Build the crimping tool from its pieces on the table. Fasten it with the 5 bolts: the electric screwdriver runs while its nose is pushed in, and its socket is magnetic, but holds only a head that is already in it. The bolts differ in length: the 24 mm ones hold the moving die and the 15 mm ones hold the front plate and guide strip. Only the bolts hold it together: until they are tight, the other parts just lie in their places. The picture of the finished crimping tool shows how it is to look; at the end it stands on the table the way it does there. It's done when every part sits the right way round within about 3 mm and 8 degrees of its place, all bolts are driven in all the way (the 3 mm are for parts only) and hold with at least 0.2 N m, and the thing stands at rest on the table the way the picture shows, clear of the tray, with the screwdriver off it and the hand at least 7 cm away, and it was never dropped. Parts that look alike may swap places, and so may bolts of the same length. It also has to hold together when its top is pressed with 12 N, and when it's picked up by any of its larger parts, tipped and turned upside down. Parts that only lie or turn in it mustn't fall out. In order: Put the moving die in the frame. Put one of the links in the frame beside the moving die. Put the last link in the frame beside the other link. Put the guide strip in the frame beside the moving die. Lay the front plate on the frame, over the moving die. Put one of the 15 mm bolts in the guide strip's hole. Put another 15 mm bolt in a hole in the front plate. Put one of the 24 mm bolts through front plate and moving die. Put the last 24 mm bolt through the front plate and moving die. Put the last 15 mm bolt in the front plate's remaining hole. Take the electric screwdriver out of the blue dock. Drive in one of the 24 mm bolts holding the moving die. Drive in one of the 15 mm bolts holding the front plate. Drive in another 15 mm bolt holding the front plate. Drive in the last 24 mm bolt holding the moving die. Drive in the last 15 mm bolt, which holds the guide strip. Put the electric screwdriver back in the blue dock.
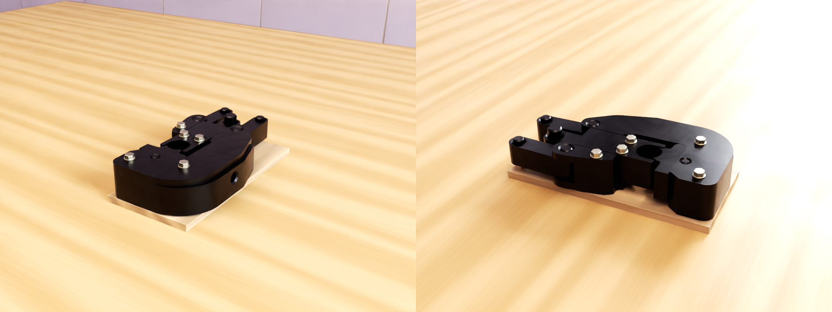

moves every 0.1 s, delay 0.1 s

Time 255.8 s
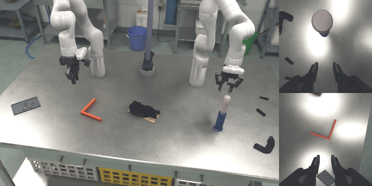C540 R421692505498600499488499401030e404576572 L616701499498600501401497517039e582573549

L533520503500480500500
L534522503500480500500
L534524503499481500500
L534528503499481499500
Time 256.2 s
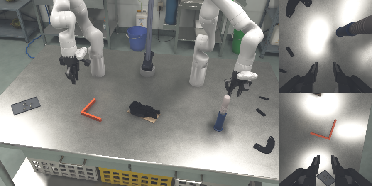C540 R421692505498600499488499401030e404576572 L630711500497600501401497488039e583578533

L533529503500481499500
L531531503500481500500e518522457
L528530502499483500500
L522528502499487500500
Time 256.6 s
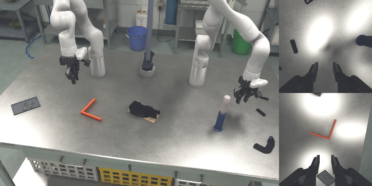C540 R421692505498600499488499401030e404576572 L643724501497600501408498462039e591587515

L515523501499491499500
L508517501499495500500
L503511500
L501505500
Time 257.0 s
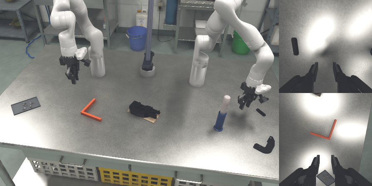C540 R421692505498600499488499401030e404576572 L647731502497600500411498454039e598592509

hold
hold
hold
hold
hold
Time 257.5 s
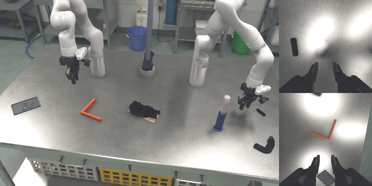C540 R421692505498600499488499401030e404576572 L647732501498600499411497454039e598592509

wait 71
L502500500500500500484
L507501500
L514502500
L522504500
L531504500
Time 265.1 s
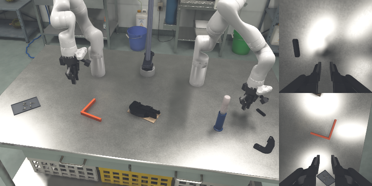C540 R421692505498600499488499401030e404576572 L651732502498600499411498454023e602593507

L537505500500499500500e526514487
L539506499
L537508500
L532508500
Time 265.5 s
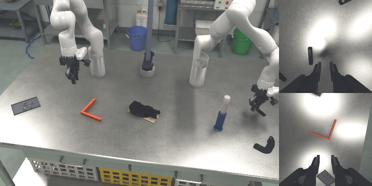C540 R421692505498600499488499401030e404576572 L666735502498600500412498453023e614599503

L524510499
L516512499
L508512500
L502510500
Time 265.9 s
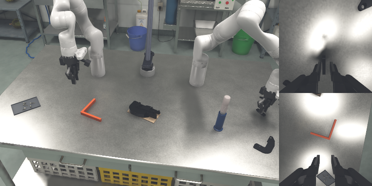C540 R421692505498600499488499401030e404576572 L675739501497600499412497453023e621604500

L501507500
L500504499
hold
L500500500
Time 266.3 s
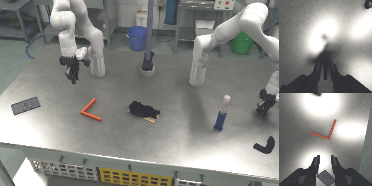C540 R421692505498600499488499401030e404576572 L676742502498600499412498453023e622605500

L500500500500500500477
hold
hold
hold
hold
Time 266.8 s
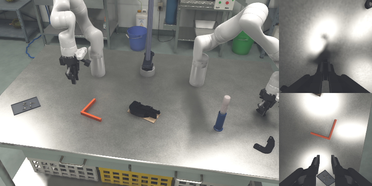C540 R421692505498600499488499401030e404576572 L676742501498600499412498453008e622605500

L500497500
L500494500
L500488499
L500484500
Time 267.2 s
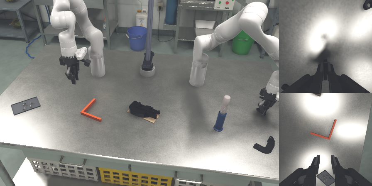C540 R421692505498600499488499401030e404576572 L675739502498600499412497453008e621603501

L500480500
L500480500e489492504
L500485499
L500490500
